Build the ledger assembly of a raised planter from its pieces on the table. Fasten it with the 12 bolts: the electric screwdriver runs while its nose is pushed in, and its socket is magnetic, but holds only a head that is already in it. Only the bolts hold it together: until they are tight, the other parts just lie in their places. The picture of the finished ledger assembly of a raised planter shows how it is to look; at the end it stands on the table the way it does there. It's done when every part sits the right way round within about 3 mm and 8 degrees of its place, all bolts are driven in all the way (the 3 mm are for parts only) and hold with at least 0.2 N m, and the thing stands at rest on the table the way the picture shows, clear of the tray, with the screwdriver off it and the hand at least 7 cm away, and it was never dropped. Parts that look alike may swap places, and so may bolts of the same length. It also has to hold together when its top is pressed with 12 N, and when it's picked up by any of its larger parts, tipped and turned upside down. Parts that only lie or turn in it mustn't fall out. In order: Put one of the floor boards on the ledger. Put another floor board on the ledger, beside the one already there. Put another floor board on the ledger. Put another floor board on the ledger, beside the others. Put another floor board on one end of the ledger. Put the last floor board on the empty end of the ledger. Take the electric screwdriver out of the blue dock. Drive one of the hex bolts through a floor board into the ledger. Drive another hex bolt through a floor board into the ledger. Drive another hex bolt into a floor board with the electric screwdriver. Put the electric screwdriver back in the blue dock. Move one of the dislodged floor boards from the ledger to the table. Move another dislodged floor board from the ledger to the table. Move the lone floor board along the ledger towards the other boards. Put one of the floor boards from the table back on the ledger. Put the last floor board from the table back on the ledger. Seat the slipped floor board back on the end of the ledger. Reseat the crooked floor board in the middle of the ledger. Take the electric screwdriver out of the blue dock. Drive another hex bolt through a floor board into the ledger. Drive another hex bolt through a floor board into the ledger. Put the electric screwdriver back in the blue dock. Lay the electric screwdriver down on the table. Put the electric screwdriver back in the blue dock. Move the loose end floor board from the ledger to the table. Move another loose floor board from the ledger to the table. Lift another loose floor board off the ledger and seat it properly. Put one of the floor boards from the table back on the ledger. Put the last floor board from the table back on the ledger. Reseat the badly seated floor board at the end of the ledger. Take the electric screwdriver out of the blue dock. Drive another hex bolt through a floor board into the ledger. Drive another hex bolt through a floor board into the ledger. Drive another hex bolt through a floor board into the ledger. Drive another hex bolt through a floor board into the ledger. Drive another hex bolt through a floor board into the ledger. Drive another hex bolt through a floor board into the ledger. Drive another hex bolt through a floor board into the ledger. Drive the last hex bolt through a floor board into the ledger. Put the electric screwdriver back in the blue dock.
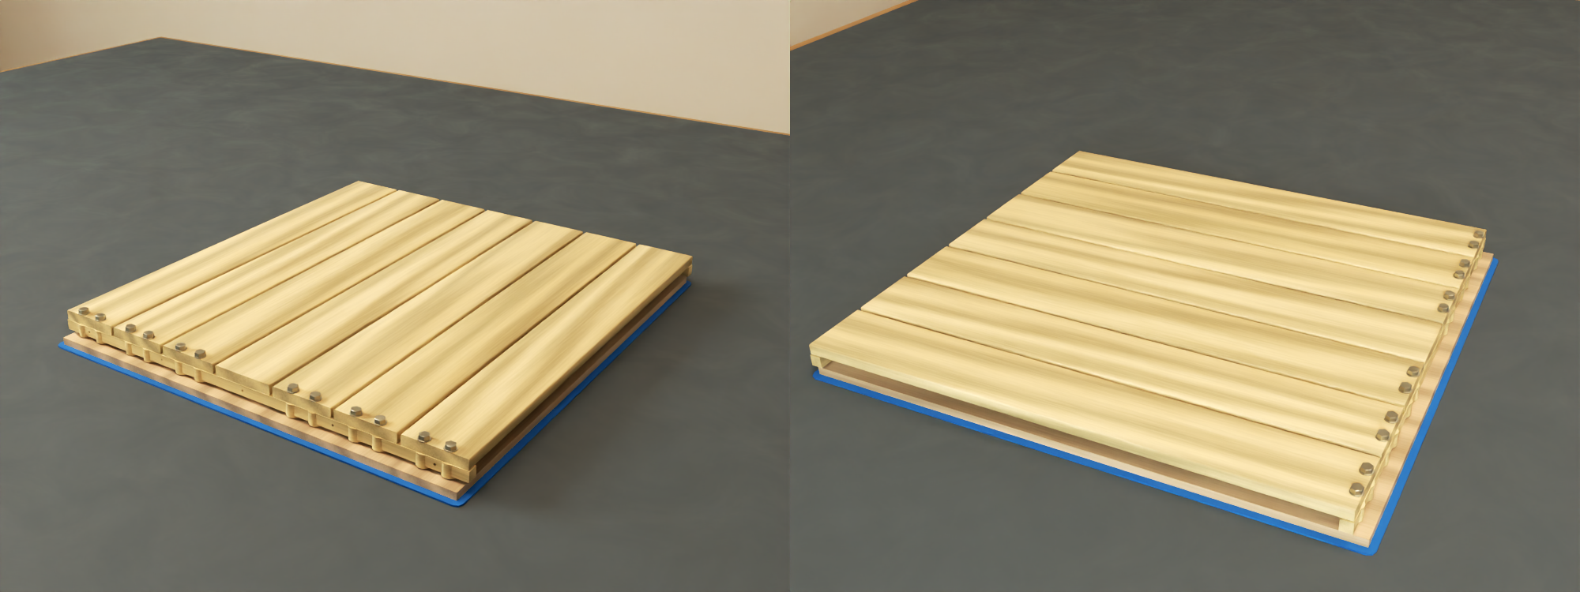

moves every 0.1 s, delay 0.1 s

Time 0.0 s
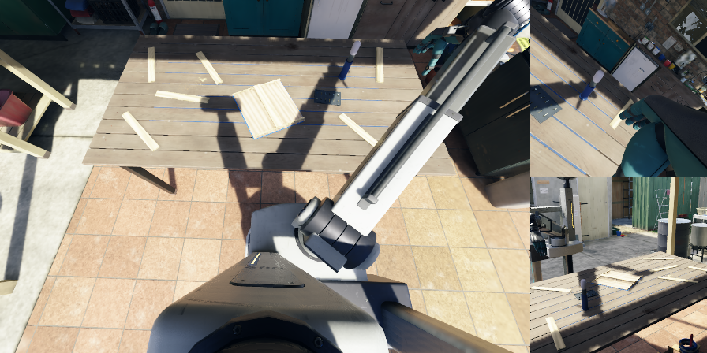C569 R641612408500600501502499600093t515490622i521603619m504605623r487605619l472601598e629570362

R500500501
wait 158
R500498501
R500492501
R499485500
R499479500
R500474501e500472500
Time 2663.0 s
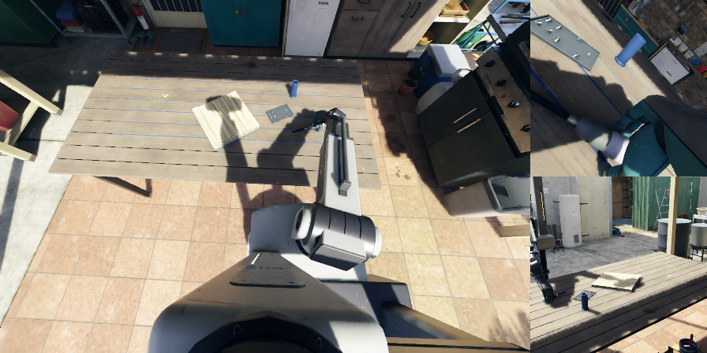C569 R583719414505600501485500599045t515517622i521582623m504573623r488575620l472586605e582660365

Rt500502500m500495500r500494500l500496501
Rt499503500i500499500m500494500r500499500l500496501
Rt499504500i500499500m500494500
Rt500505500i500499500m500494500l500497501
Rt500500499i500499500m500499500l500495501
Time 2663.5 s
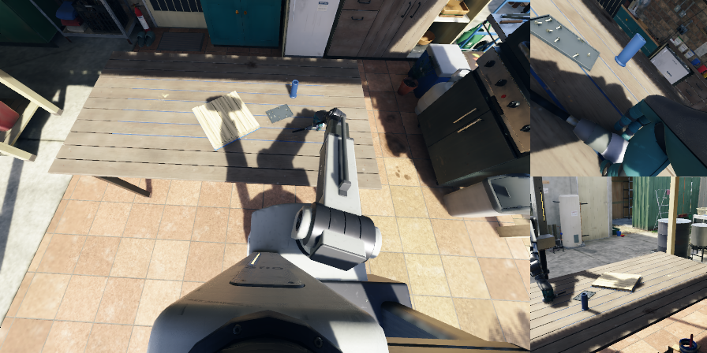C569 R583719414505600501485500599038t515520623i521580623m504566624r488571620l472579607e582660365

Rm500500499
Ri500499500l501495501
Ri500504500l501494500
Rt501514497i500497500m500493498r500497499
Rt503531490i500487499m500489496r500495499
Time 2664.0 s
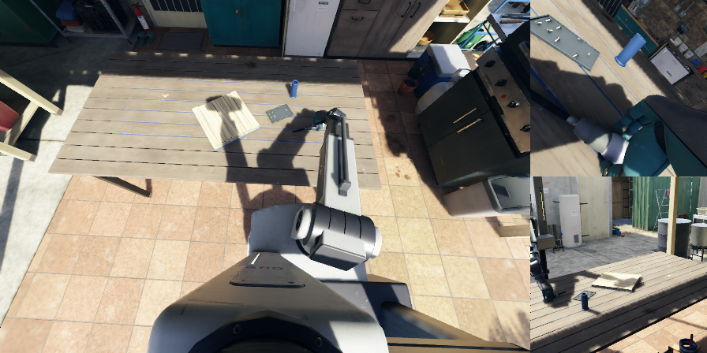C569 R583719414505600501485500599040t515519622i521581623m504567623r488571620l473572608e582660365

Rt505543481i499477497m501484494r500493498
Rt505539482m501483493
Rt501536482i500482495m502474490r501492498l500499500
Rl500496500
Rt499536482
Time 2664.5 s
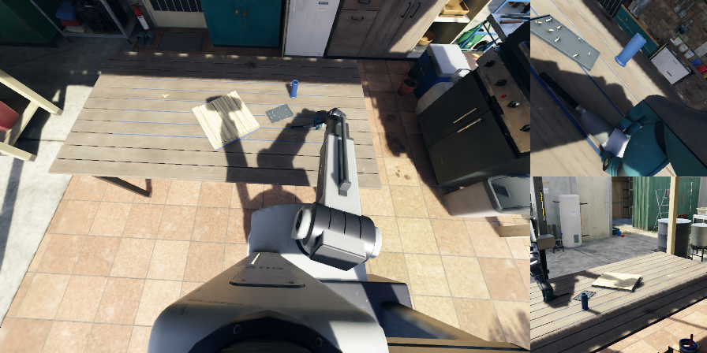C569 R583719414505600501485500599026t520528621i521570622m508567624r488567619l473570608e582660365

Rt498539480i499486496r500495499
Ri499487497r500496499
hold
Rt497540479
hold
hold
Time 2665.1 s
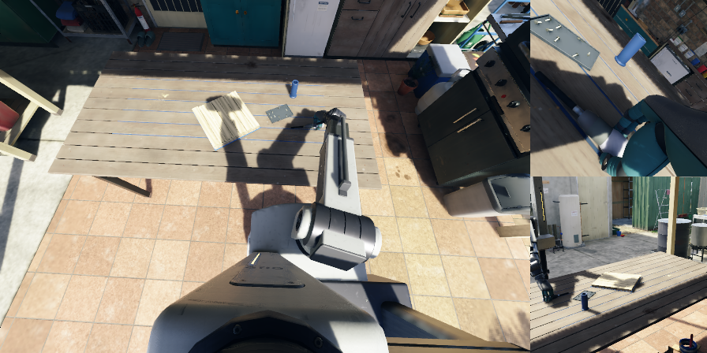C569 R583720414505600501485500599026t520526622i522569622m510566624r488567619l473566608e581660365

Ri498487497
Rt497540479m495476489
hold
R501497500i499487497
R501495500t499539480i500486497m500476490r501494499
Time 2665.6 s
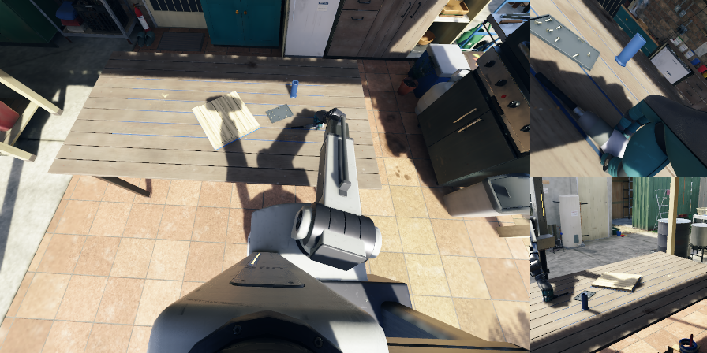C569 R583719414505600501485500599026t518527621i520569622m504567624r488567619l473566608e582660365

R501494501t499539480
R501490501t499539480
R500482501i500485496m505478490
R500475500t498539480r501495499
R500473500m504477490
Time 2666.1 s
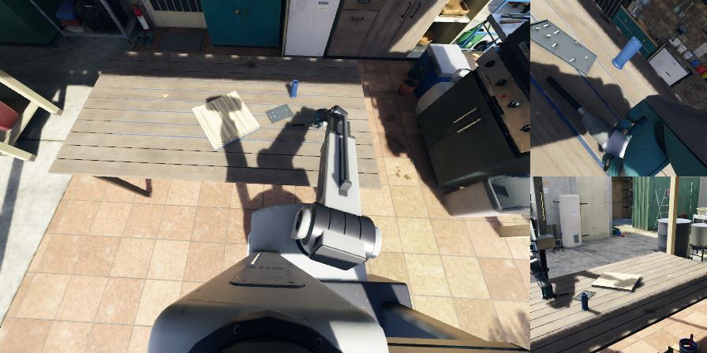C569 R583713414505600501485500599026t517527621i521569622m502566624r488566619l473566608e581653364

R501473500i500486497
R501473501m502476489
R500477501t498539480
R500487501i500485496r501495499
hold
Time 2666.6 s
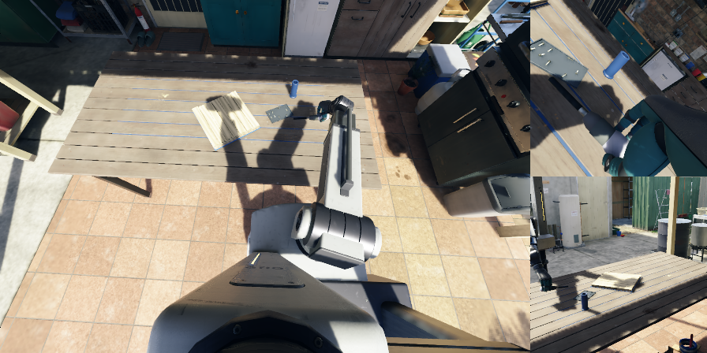C569 R583700414505600501485500599025t517527621i521570623m498565624r487564619l473566608e581644364

Rt497539480m507477489
hold
Rt497539480m506476489r501494498
Ri500486497m506476488
Rt497539480
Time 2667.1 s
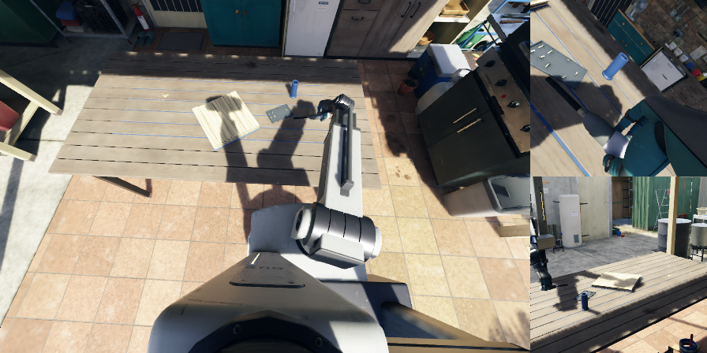C569 R583700414505600501485500599026t515526622i522568622m506566625r488566620l473566608e581644364

Ri499488498m499476489
hold
Rm499475488r501492498
Rt500540480i499489497
Rm496476488
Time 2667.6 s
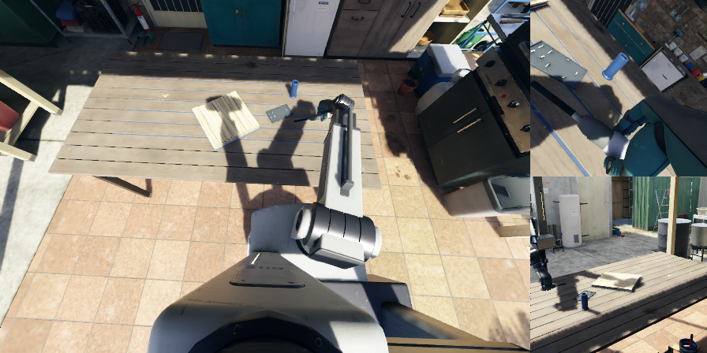C569 R583700414505600501485500599026t512525622i522567623m510566624r488567620l473566608e581644364

Rt502541480i499492498
Rt503541479m495476488
Rt504541480i499491498
Rm498475488
Rt505541480
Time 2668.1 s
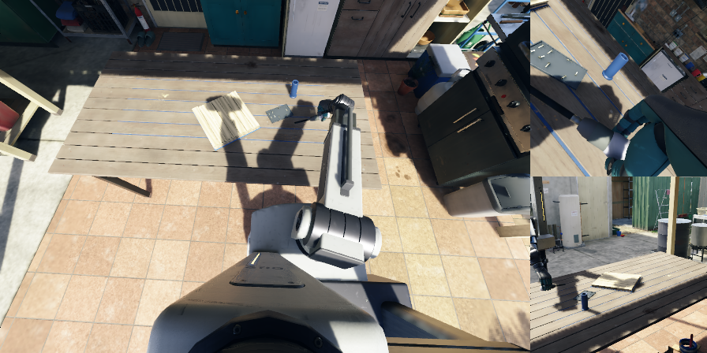C569 R583700414505600501485500599026t512525622i522567622m510566624r488567620l473566608e581644364

Rt505541479
Rm494475488
Rt505542479m495474487
hold
Rt506541479
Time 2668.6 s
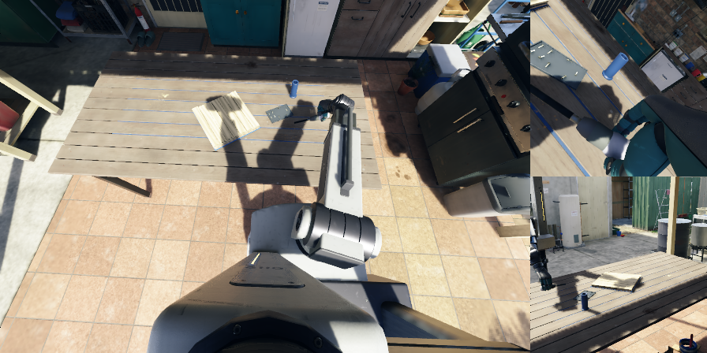C569 R583700414505600501485500599026t513526622i521568622m505566624r488566620l473566608e581644364

Ri500487497m503476489
Rt503540480i500485497
Ri500485496r501497499
Rt501539480r501498500
Rt500539480i501484496
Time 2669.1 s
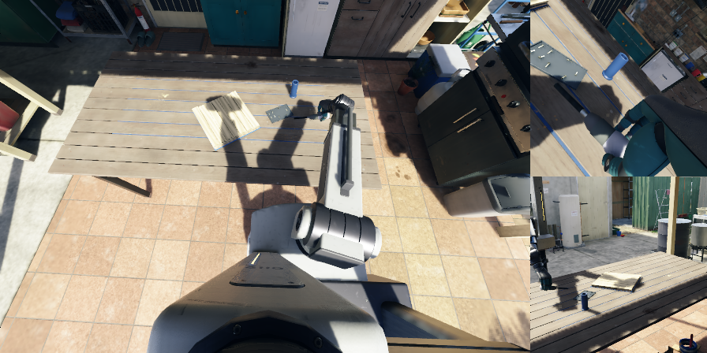C569 R583700414505600501485500599025t517527621i520570623m500564624r488562619l473566608e581644364

Rm506477489r500499500
Rr500501500
hold
Rt500539480m507477488
Ri500485497m507476488r501499500
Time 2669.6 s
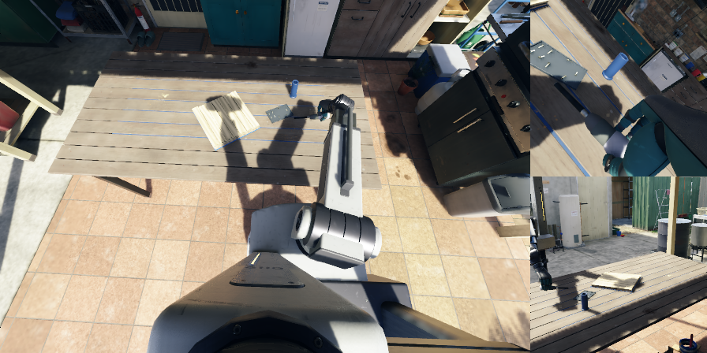C569 R583700414505600501485500599025t516527621i521570622m499564624r487563619l473566608e581644364

Rt500539480
Rr501497499
Rm504475487r501498499
Rm504474487
Rr500495499
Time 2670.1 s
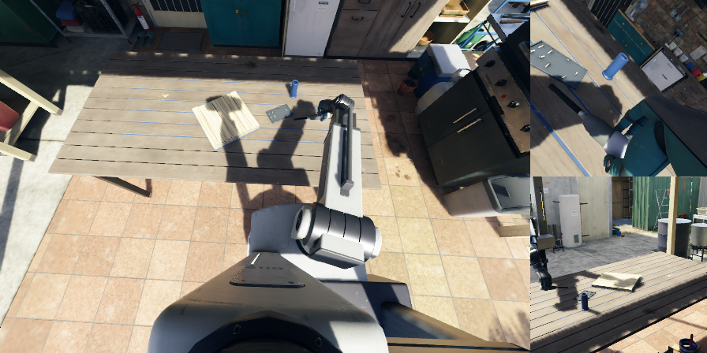C569 R583700414505600501485500599026t515527621i521569623m504566624r488565620l473566608e581644364

Ri499487497r500493498
hold
hold
hold
hold
R500497501
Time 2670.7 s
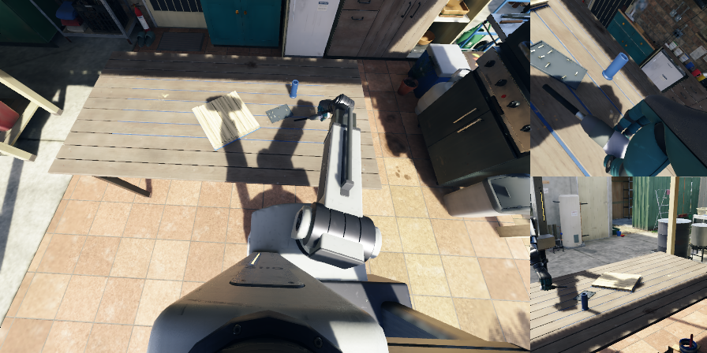C569 R583700414505600501485500599026t514527621i521569623m505566624r488565620l473566608e581644364

R499489502501499498500
R499479506501498496500
R498471512502497492500
R498465518503496488500m500473486
R496463522504494485500t502539481
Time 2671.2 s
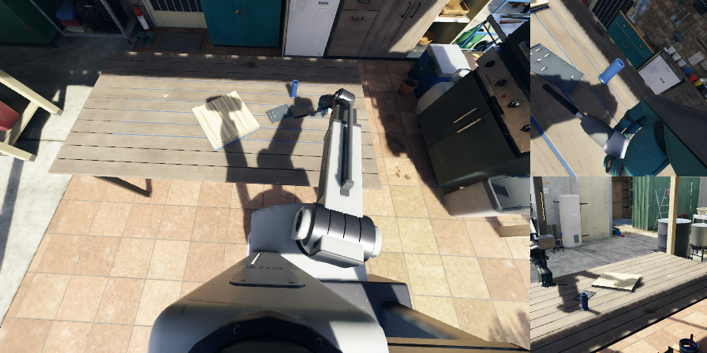C569 R583690418514599504481499598026t514527621i521569623m505566624r488565620l473566608e577634367

R493462527505494484500
R491465529505494483500
R489468530505494483500
R487471531505494483500t503540480
R486473530505493483500i499488497
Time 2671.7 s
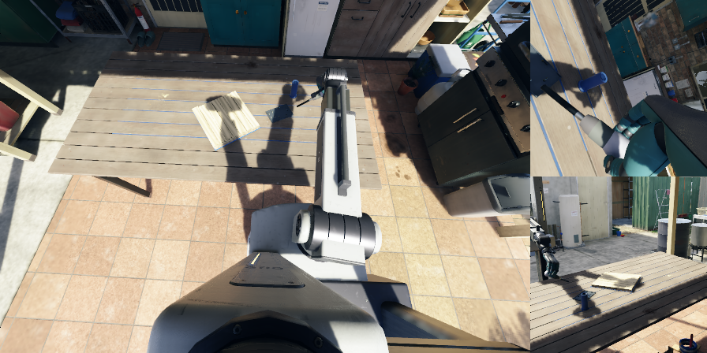C569 R579671433543589515470498595026t514526622i521569623m506566624r488565620l473566608e564623377

R484475529505493483500
R484479527505494483500
R484482528505494483500
R483484528505494483500
R482485527505494483500
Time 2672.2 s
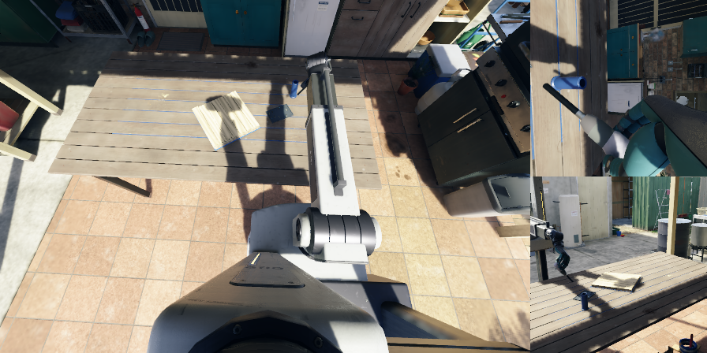C569 R571658449566569528459502591026t515526622i521569622m506566624r488564619l473566608e550620387

R482487526505493483500m499473486
R483490525505493483500
R482493523505494483500
R481496521505494483500
R480498519505493483500
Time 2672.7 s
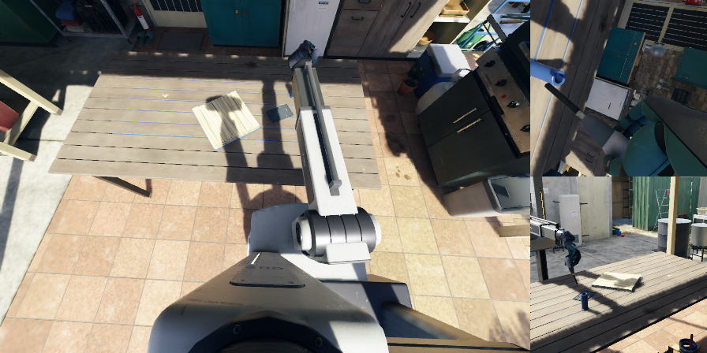C569 R554648464582539543450510586026t515526622i521569622m505566624r488564619l473566608e530621395

R479501518505493483500
R480505515504494483500
R482508511504495485500
R487509506503496489500m500473485
R493504503502497494500
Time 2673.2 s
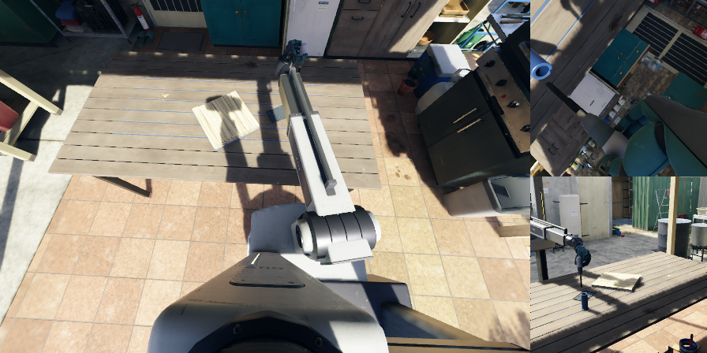C569 R544650472584513552446518582026t515526622i521569622m505566624r488564619l473566608e521632399

Rr501496499
hold
R502500500
hold
hold
